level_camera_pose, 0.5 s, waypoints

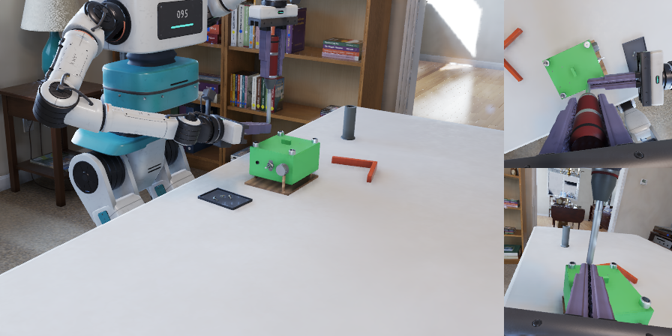R 49 468 1631, 74 15 66, 67 -1 -74, 2. L 60 320 1637, 0 100 0, -74 0 -67, 34. Camera 615, 1 34 94, 100 -3 0
R512617658574515566567499426002 L515580659500600500426500433034

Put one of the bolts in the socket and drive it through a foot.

R512617658574514566567499426000 L515581659500600500426500433000
